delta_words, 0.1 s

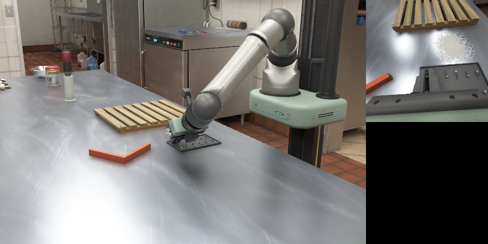R -24 434 1209, -38 65 66, 86 0 50, 8. Base. Camera 455, 0 30 95, 100 0 0

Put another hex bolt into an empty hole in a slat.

R right 0 open 1 B500500500
